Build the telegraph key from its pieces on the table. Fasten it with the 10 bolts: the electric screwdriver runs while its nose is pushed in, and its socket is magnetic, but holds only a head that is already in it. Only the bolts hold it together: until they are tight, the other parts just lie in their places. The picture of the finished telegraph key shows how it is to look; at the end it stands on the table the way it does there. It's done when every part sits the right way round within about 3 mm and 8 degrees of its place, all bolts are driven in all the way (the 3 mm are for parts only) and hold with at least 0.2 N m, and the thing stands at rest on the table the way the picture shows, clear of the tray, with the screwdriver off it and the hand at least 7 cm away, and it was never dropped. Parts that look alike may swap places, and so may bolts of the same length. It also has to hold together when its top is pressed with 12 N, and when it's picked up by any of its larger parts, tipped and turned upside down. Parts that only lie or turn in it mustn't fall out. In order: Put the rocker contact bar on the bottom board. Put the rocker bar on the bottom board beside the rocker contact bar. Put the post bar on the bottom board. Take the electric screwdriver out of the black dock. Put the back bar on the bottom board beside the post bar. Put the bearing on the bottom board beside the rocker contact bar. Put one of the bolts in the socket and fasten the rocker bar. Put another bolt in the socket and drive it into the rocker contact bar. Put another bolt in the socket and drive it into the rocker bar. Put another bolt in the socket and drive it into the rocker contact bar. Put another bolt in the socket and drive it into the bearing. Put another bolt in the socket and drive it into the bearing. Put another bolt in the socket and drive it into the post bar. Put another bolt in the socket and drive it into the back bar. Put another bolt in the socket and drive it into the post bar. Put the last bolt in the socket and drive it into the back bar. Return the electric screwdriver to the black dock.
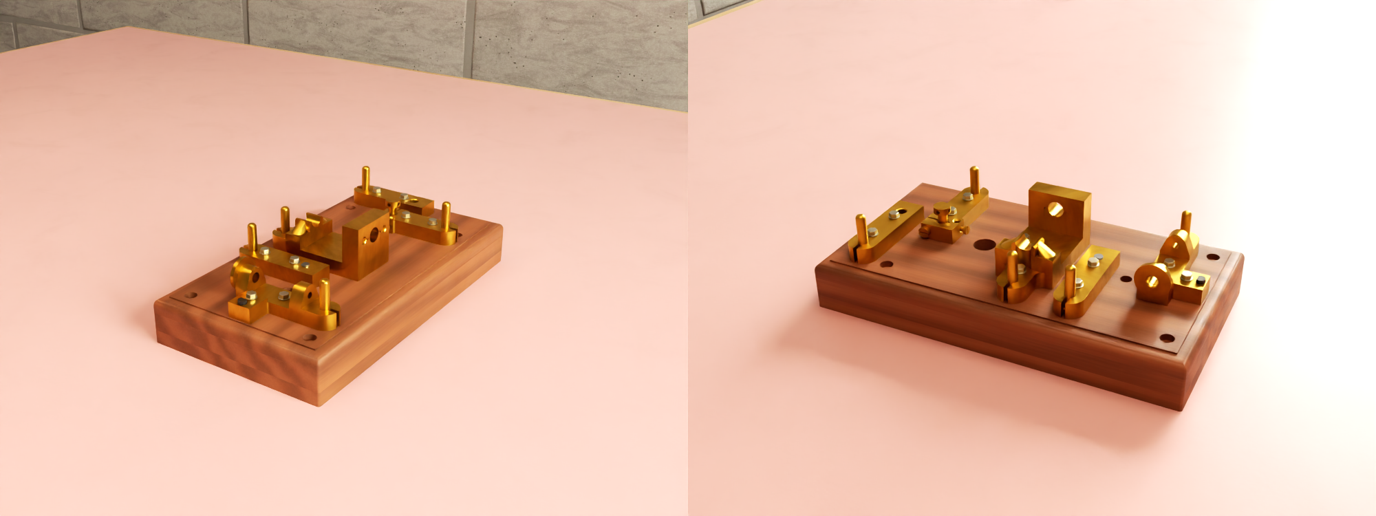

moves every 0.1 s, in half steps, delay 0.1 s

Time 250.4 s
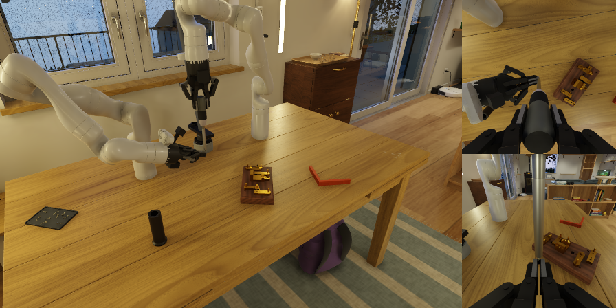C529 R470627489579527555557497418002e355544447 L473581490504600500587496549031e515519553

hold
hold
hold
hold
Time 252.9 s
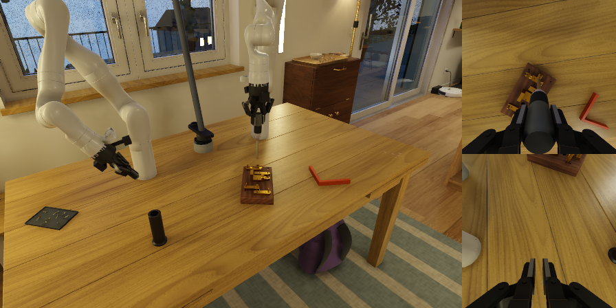C529 R408638470557579522538498408010e360507496 L525610519503600499587497549031e543499588

R396514464489510531500 L499508498
R395516465491510530500
R394516471492510532500
R398516473492510532500
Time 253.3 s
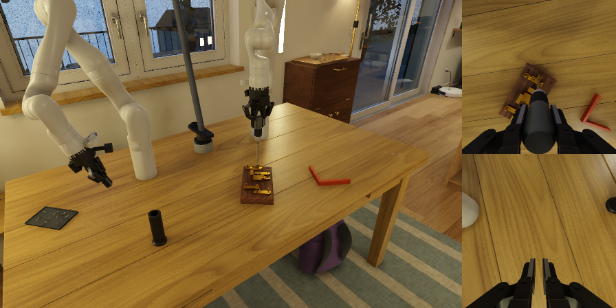C529 R386642463541591512531499405010e364505499 L526612519503600499587497549031e543500587

R403514476492510532500
R409514484493512531500
R415512492494514528500
R424514506496518524500 L500500500
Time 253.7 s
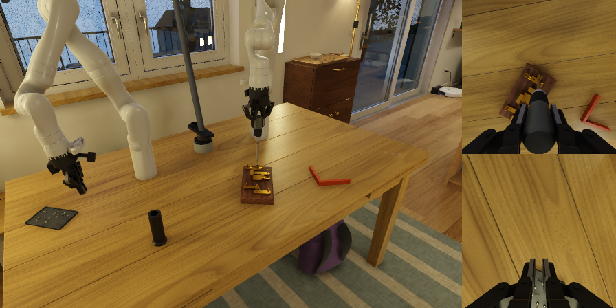C529 R365646458521598504523500403010e367504499 L526612519503600499587497549031e543500587

R432516520498524520500
R440518527500530513500
R442516527501536507500
R436516519500540503500
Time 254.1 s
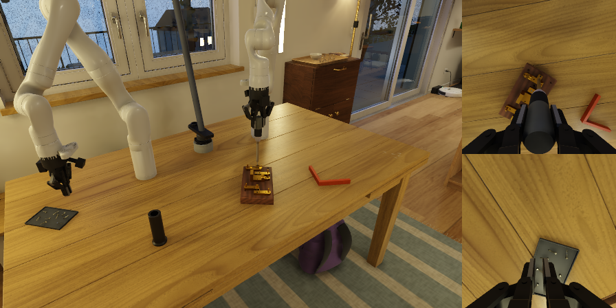C529 R350649461508600500506500400010e367504499 L526612519503600499587497549031e543500587

R428518508498540501500
R425518498501538502500
R425518492501538502500
R432518487501532507500
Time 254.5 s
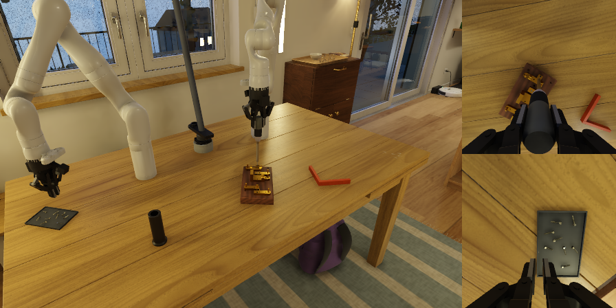C529 R335653463507600498477500403010e360507497 L526612519503600499587497549031e543500587

R443526491503524510500
R464532493503516513500
R480534498504508515500 L500498500
R493530498504502515500
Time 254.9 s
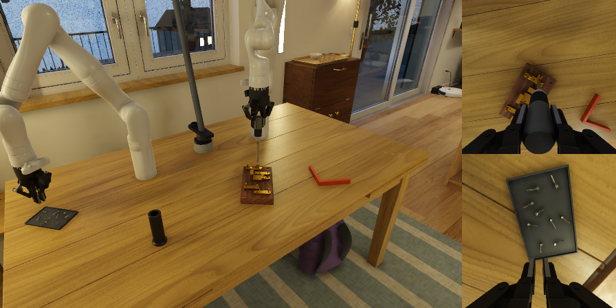C529 R323658461501600499458499409010e355512489 L526612519503600499587497549031e543500587

R498522497505500514500
R502514499503500510500
R502506499
hold
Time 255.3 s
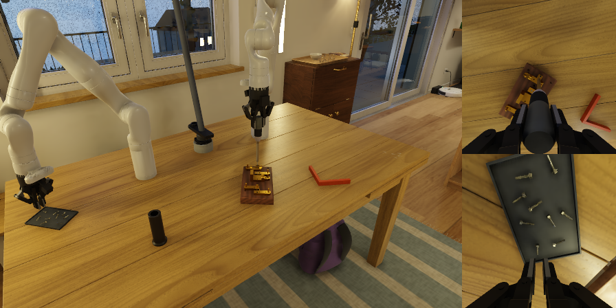C529 R322664460492600502457498410010e358514481 L526612519503600499587497549031e543500587

hold
hold
hold
hold
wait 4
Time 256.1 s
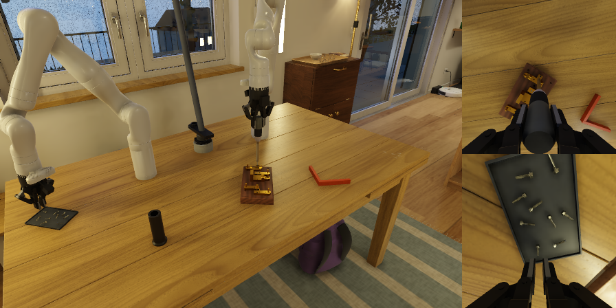C529 R322664460491600502457498410010e358514480 L526612519503600499587497549031e543500587

hold
hold
hold
hold
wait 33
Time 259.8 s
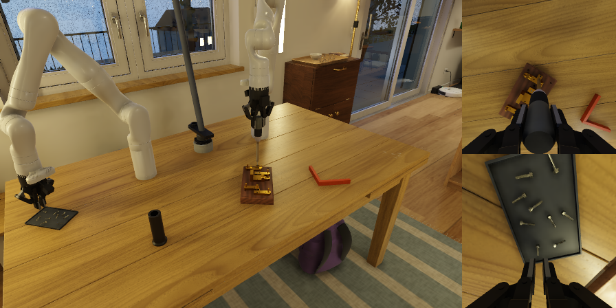C529 R322664460491600502457498410010e358514480 L526612519503600499587497549031e543500587

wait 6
R500504500500498500500 L500500500
R501510502500494500500 L500506500
R502516503500494500500 L500508500
R501520502500494500500 L499508498
R501520502 L500504497
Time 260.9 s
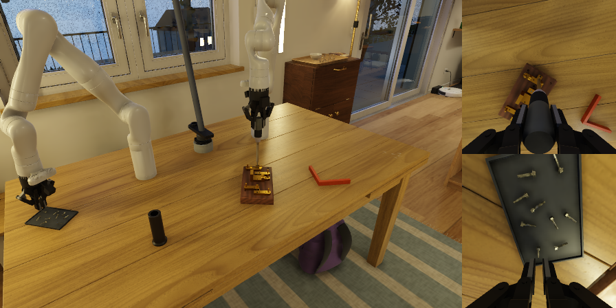C529 R322666460491600501460498408010e357515480 L526614519503600499587497549031e543500587

R500516500 L500504500
R500510500 L503504500
R500508500
hold
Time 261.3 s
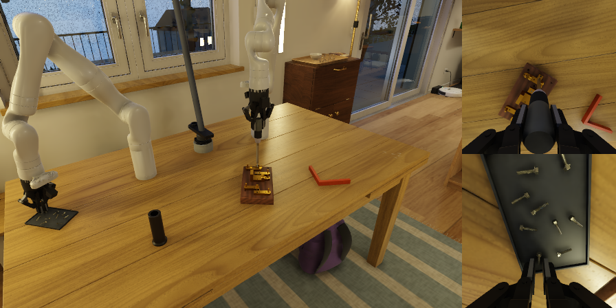C529 R322669461491600501461498408010e356517477 L526614518503600499587498549031e543500586

L500504500
hold
hold
hold
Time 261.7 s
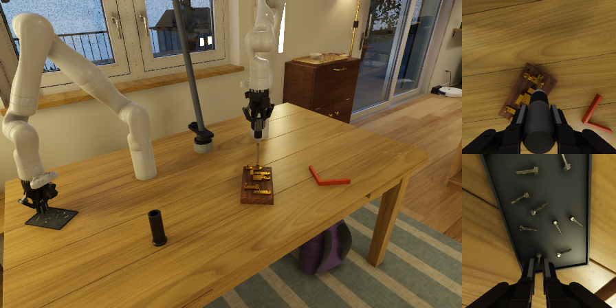C529 R322669461491600501461498408010e356517477 L526614518503600499587498549031e543500586

hold
R500506500500500500495 L502502499
R500506500500500500495 L503500498
R500506500500500500495 L503498500
L501498507
L498500507
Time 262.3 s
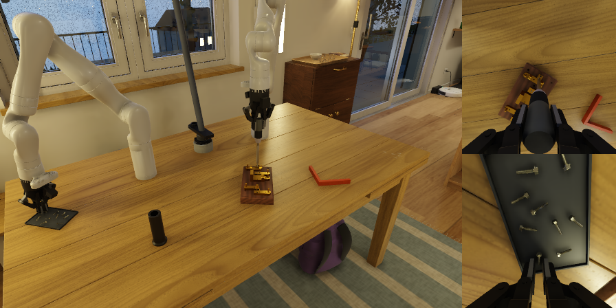C529 R322669461491600501461498408010e356517477 L526614518503600500587498549031e543500586

L493500498499500498500
R502506503502500499494 L495498494
L504498495
L507498499
